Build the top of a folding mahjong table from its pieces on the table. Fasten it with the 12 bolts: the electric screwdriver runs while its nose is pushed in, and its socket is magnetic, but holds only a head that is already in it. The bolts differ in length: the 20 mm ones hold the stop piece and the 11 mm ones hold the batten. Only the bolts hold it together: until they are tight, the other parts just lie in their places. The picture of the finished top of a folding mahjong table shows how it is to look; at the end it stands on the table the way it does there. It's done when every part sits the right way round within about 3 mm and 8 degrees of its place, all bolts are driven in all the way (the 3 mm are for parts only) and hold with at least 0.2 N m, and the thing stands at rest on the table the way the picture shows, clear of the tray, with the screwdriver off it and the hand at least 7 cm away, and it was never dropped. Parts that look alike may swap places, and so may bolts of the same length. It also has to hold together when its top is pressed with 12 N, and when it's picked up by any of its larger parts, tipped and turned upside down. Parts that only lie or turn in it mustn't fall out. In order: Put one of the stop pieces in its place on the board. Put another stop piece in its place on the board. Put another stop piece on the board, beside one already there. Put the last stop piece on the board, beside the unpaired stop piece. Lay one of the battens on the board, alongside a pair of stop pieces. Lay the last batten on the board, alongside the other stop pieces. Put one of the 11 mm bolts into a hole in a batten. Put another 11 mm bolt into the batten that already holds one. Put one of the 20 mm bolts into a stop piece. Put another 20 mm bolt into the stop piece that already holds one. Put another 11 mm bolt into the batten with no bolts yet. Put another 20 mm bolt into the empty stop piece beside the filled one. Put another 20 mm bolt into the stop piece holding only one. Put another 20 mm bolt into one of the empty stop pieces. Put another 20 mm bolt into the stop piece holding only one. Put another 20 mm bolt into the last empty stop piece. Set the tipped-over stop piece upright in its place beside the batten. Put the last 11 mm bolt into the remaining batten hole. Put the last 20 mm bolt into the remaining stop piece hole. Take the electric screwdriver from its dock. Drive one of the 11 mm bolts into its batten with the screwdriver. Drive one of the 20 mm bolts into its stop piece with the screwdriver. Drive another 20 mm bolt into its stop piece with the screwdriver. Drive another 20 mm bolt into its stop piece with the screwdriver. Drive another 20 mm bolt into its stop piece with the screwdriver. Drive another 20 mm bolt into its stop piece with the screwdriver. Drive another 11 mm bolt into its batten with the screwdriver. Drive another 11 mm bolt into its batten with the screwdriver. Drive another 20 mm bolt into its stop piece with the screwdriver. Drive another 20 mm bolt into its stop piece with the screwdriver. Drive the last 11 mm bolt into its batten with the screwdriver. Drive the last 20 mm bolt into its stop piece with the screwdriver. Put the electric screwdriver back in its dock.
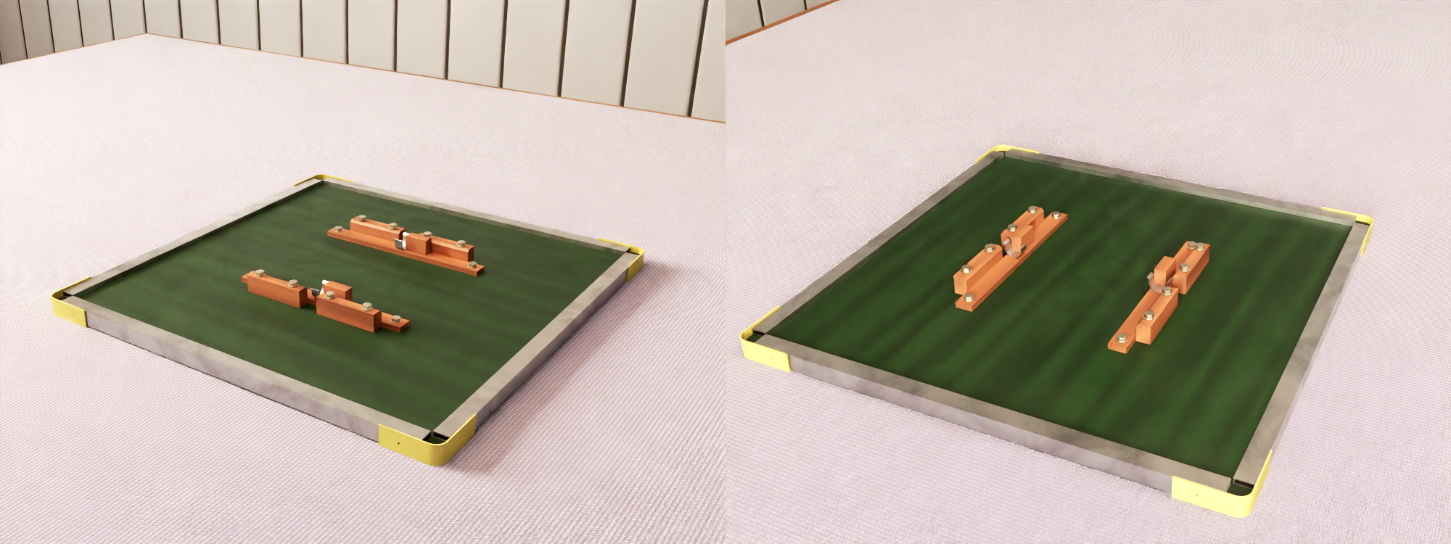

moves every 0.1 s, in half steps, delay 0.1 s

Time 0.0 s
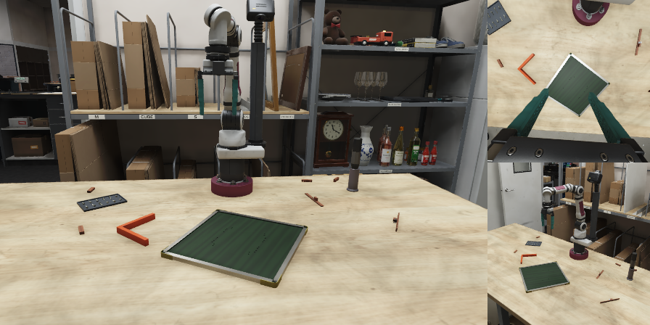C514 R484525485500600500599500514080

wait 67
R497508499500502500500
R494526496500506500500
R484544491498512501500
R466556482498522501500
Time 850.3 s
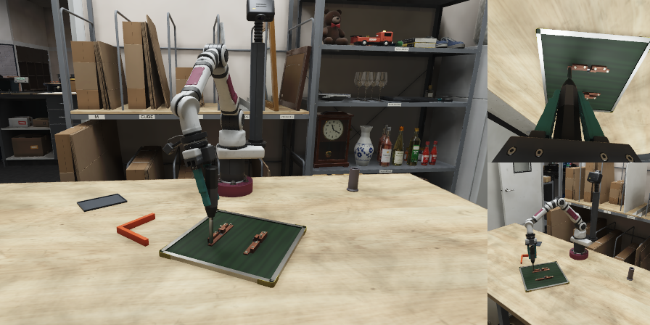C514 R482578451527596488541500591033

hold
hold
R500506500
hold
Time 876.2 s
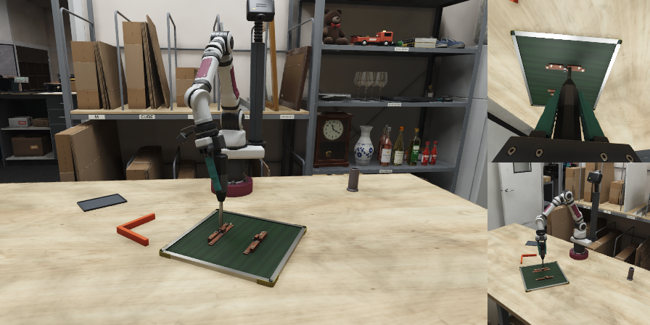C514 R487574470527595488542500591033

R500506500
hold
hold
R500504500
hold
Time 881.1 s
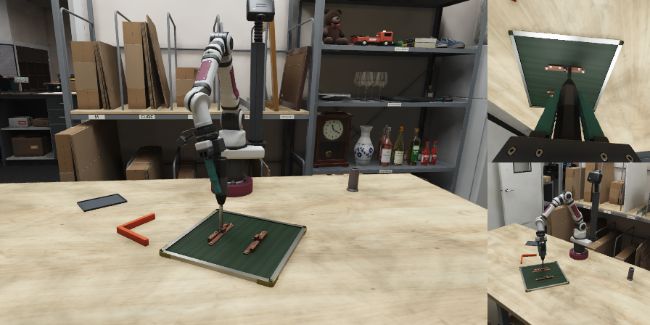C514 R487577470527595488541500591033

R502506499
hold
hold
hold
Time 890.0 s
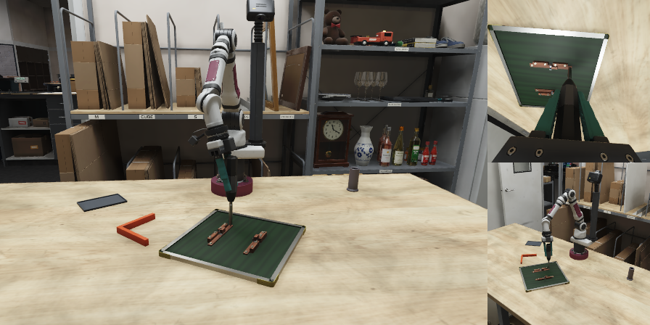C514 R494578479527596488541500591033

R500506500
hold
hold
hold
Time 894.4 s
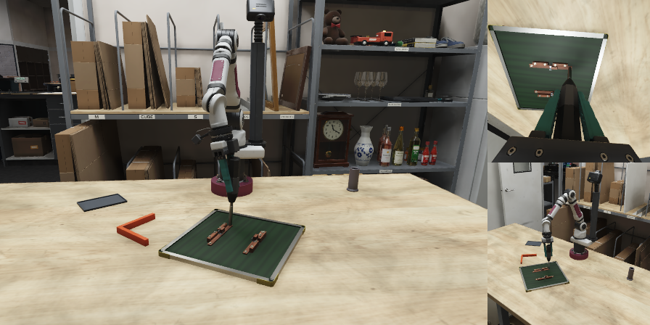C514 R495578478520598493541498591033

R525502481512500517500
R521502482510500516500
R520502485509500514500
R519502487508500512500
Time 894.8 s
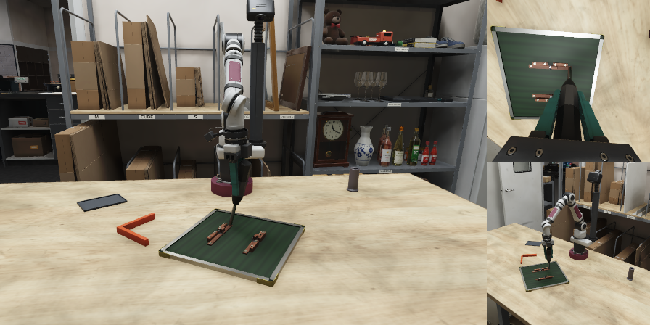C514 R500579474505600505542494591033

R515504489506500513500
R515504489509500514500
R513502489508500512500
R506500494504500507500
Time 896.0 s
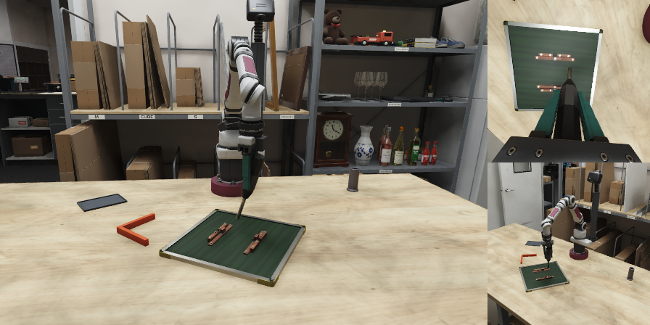C514 R508571467503600506542493590033

R530488464481500475500
R526494470484500478500
R521498476488500483500
R517498482489500487500
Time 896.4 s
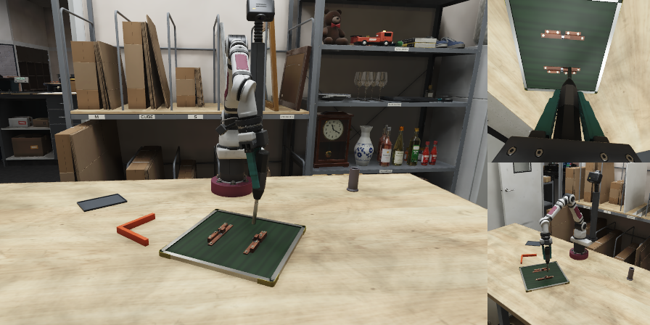C514 R514569460520598493541498591033

R510498486492500490500
R506498494
hold
R500498500
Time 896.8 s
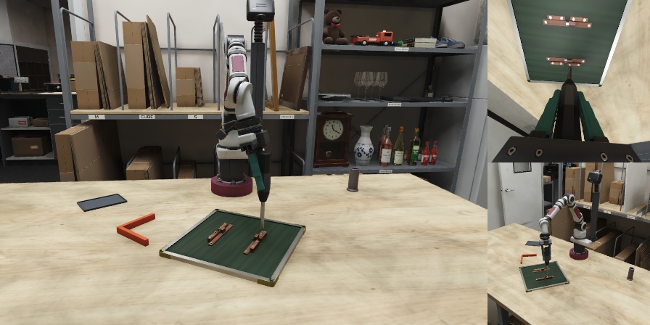C514 R516569457527595488541500591033

hold
hold
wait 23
R499504503
R495510504498500501500
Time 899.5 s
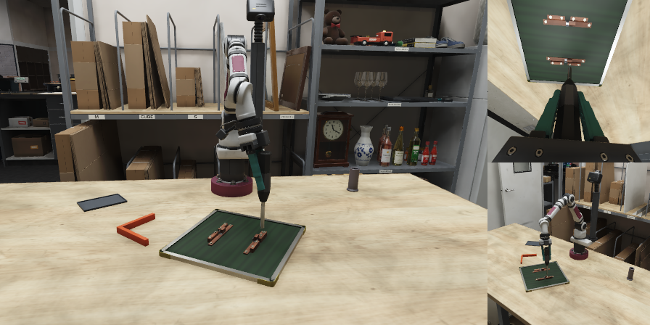C514 R516569457527596488541500591033

R497514503
R498512501
R500512500
R500510500
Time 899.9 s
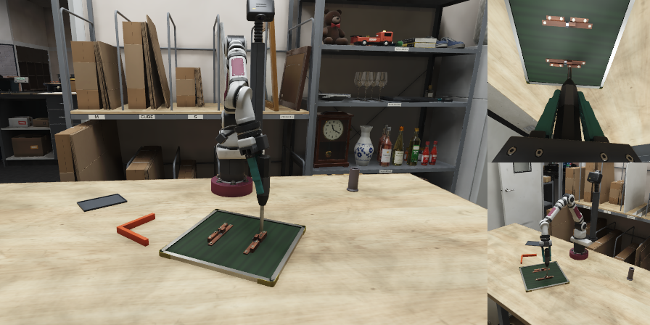C514 R516572457527596487541500591033

R500506500
R500504500
R498504501
R500504500
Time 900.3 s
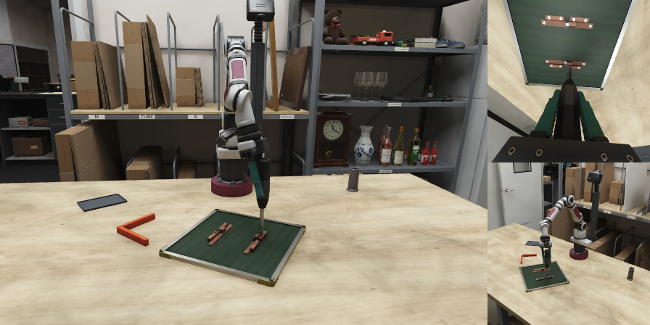C514 R516574457527596487541500591033

R500504500
R500506500
R500506500
R500506500
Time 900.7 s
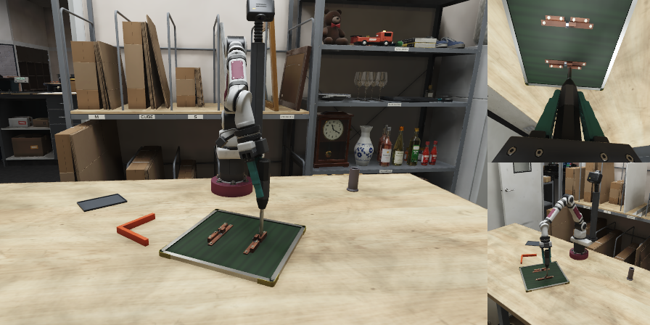C514 R516574457527595487541500591033

R500506500
R500508500
hold
hold
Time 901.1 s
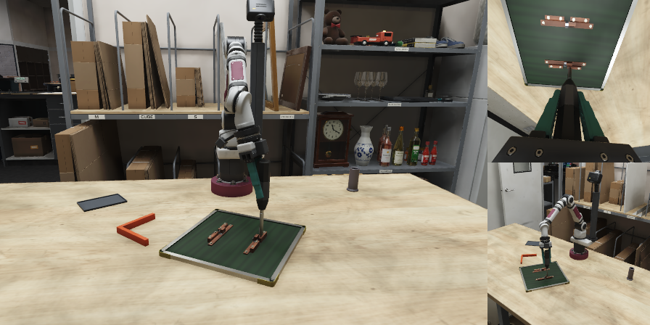C514 R516575457527595488541500591033

hold
hold
hold
R500506500
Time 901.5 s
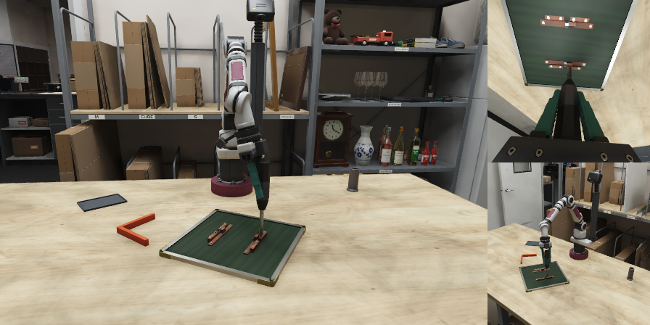C514 R516575457527595488541500591033

hold
hold
hold
hold
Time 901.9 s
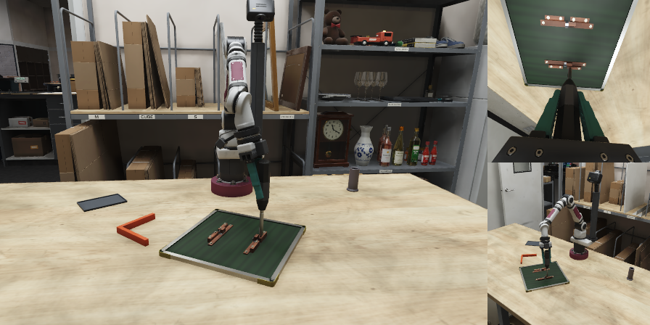C514 R516575457527595488541500591033

hold
R500506500
hold
hold
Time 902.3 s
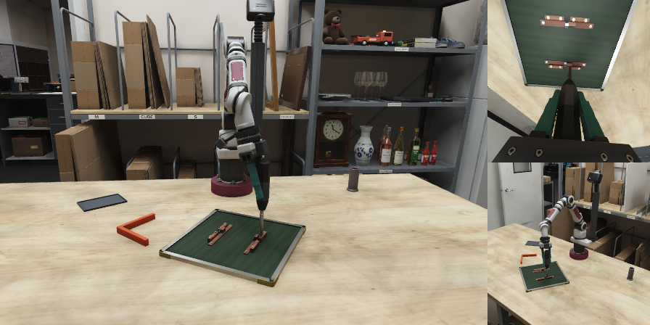C514 R516575457527595488541500591033

hold
hold
hold
R500506500
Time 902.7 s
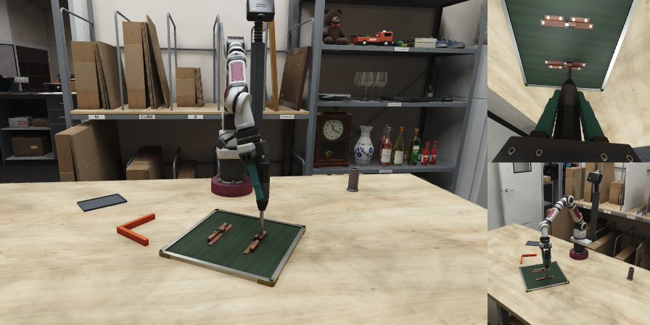C514 R516575457527595488541500591033

hold
hold
hold
hold
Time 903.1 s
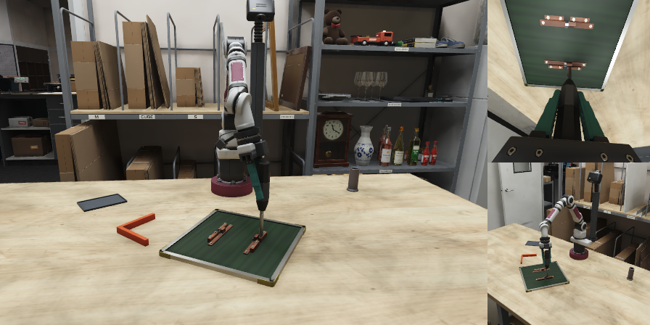C514 R516575457527595488541500591033

R500506500
hold
hold
hold
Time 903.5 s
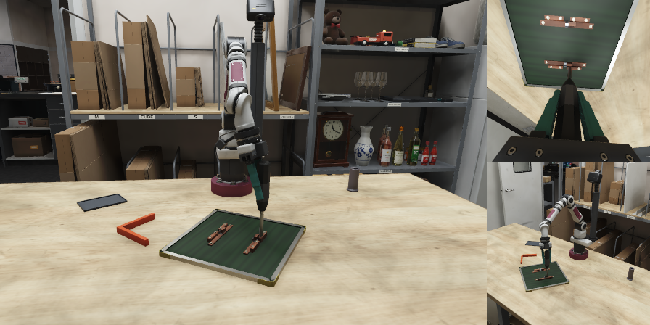C514 R516576457527595488541500591033

hold
R500506500
hold
hold
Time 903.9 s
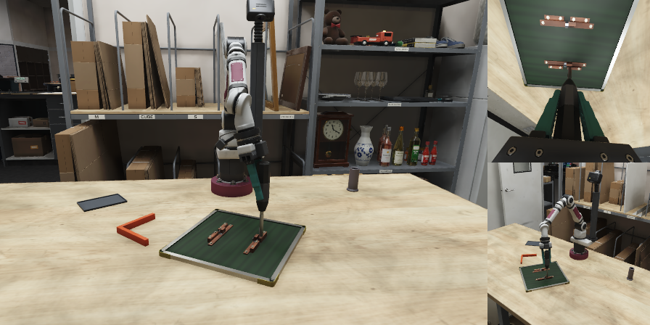C514 R516576457527595488541500591033

hold
hold
R500506500
hold
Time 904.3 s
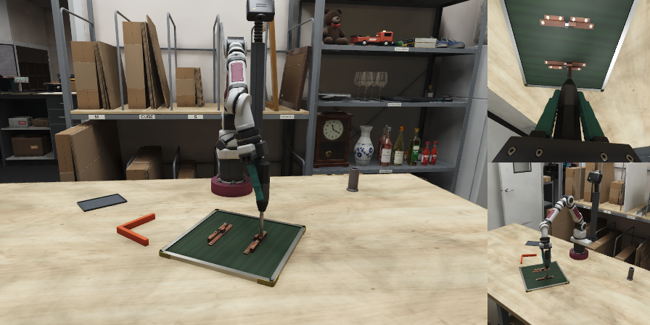C514 R516576457527595488541500591033

hold
hold
hold
R500506500
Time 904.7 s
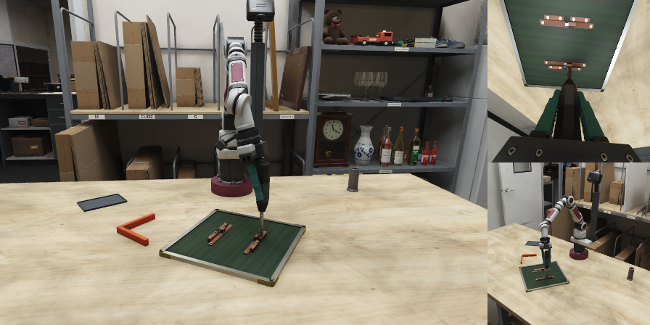C514 R516576457527595488541500591033

hold
hold
hold
hold
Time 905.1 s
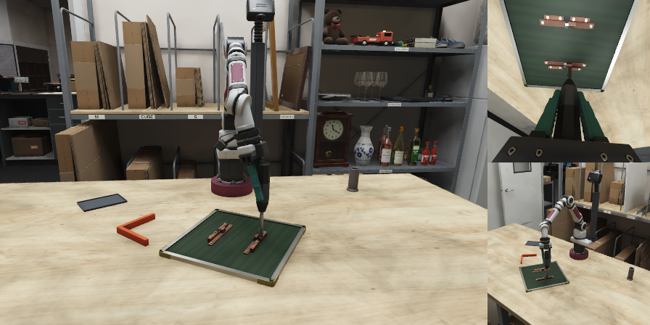C514 R516576457527595488541500591033

R500506500
hold
hold
hold
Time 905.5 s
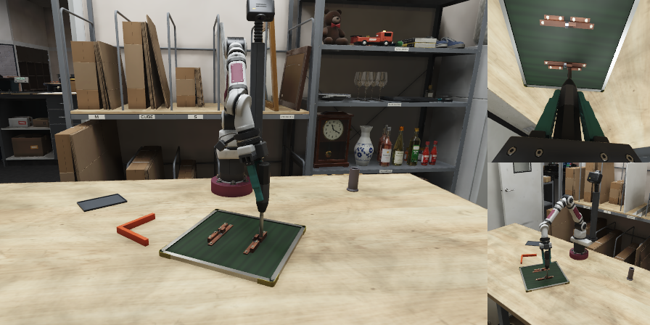C514 R516576457527595488541500591033

hold
R502506499
hold
hold
R500506500
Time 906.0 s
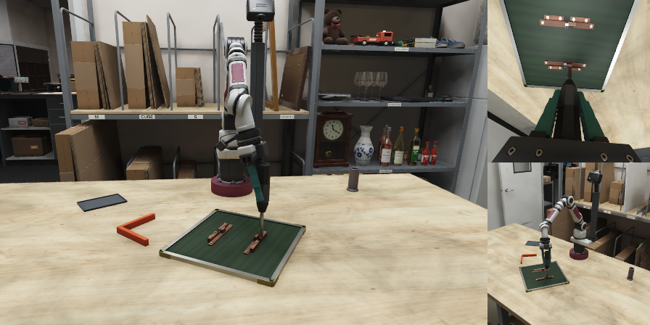C514 R516577457527596488541500591033

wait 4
R502504499
R504498501499500504500
R511492502499500509500
R518496504497500516500
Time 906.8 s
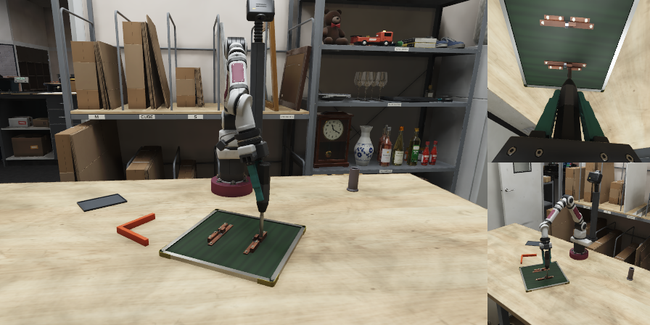C514 R516576457526596488541501591033

R525500504496500520500
R529500505497500522500
R529502505495500523500
R528502503496500520500
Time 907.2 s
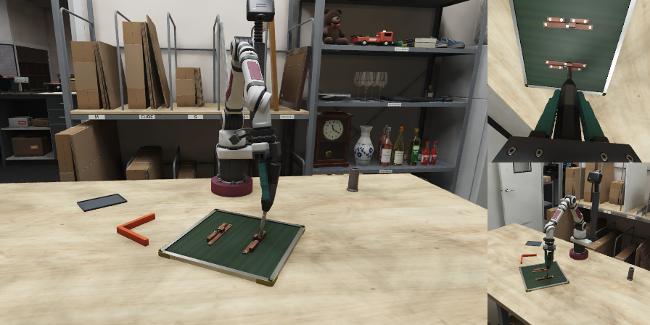C514 R521576458510599486541509591033

R524502502496498518500
R522502503497498516500
R520502502496498514500
R518504502497500516500
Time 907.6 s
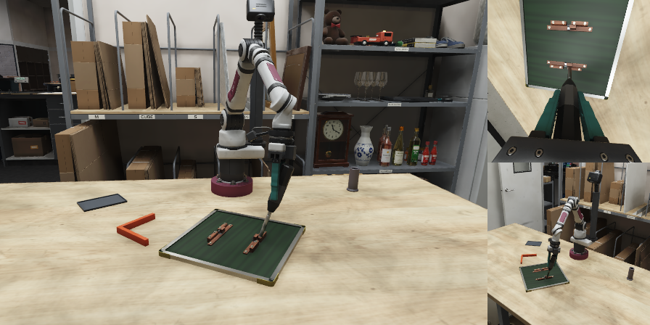C514 R525577459494598483538518591033

R516504503497500516500
R511500501497500509500
R504496501
R500490500
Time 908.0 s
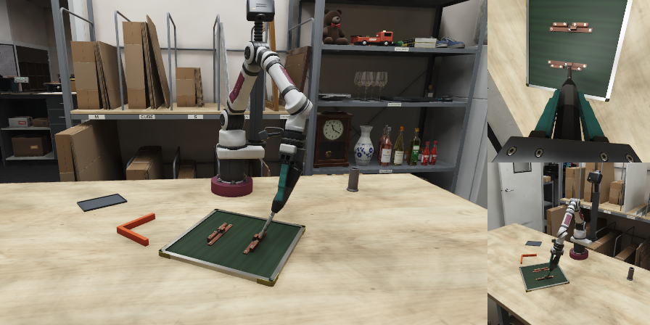C514 R528578459484597481536523590033

R500490500
hold
R500496500
hold
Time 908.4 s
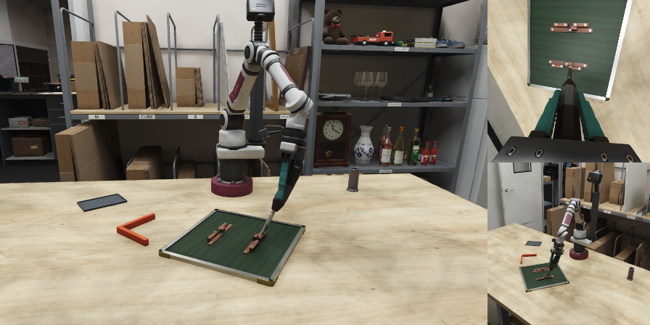C514 R529577459485597481536523590033

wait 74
R500494500
R501478502500498500500
R506460506502494499500
R527452523503486497500
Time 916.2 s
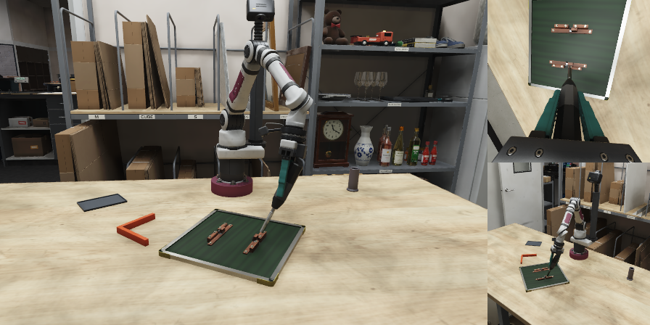C514 R529574460485597481535523591033

R549454540507476496500
R568460557509470495500
R577466567509470495500
R581472572508470493500
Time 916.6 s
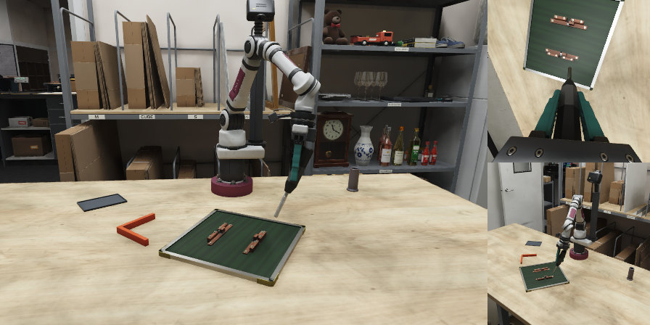C514 R539566468491598483520518596033

R579478572508468493500
R578480575510468492500
R577482578510470492500
R575482578508470493500
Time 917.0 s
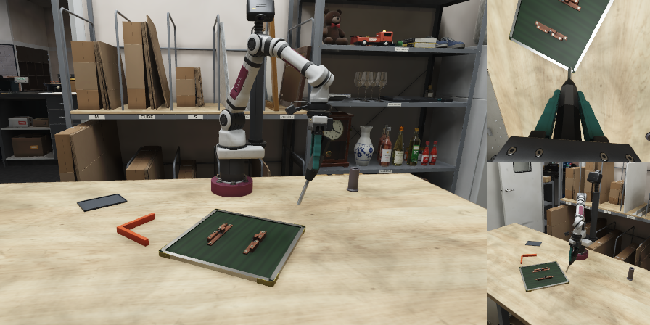C514 R555561483498599488500512599033

R573486579508468493500
R572486581511468494500
R572484581510468492500
R569486584508470493500
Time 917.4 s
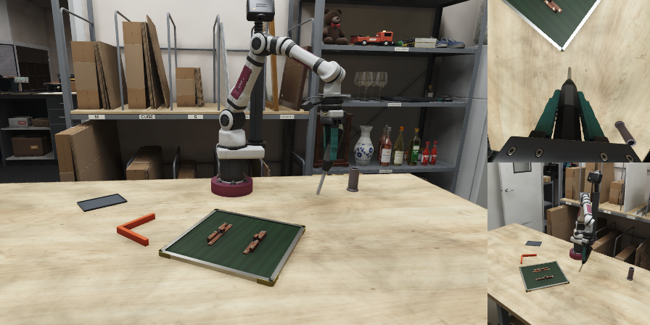C514 R570558499504600493478507597033

R567486585508470493500
R565488586510470492500
R562488585510470492500
R561490587508470493500
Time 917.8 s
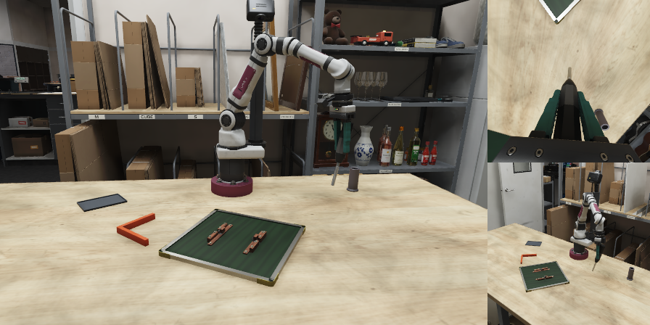C514 R584556516509600500458504591033

R560490590508470493500
R558492590509470495500
R555492589509470495500
R554494592510472492500
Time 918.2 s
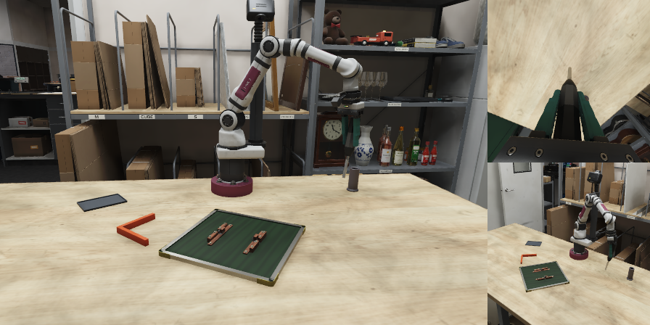C514 R596554534511599507440501580033

R553496594510472492500
R548496593508472493500
R545496595508472493500
R540496592508474493500
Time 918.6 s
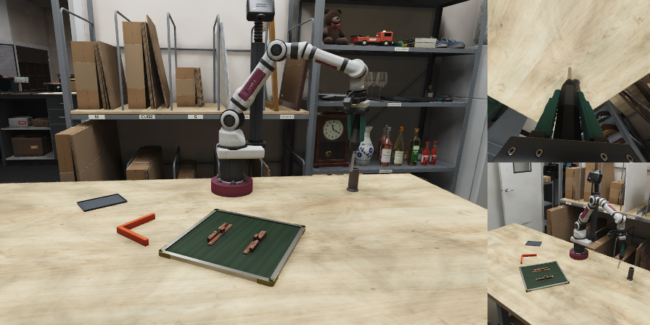C514 R606553553513598515426500567033

R536498589508474493500
R530498576507476496500
R524498566507480496500
R517500551507482496500
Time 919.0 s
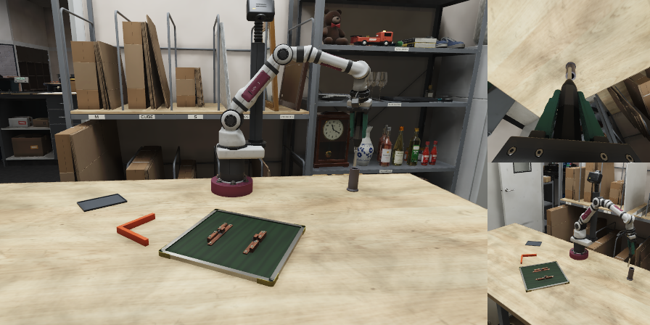C514 R613553570513597522415499553033

R512502536505484496500
R506500519503490497500
hold
R500498500
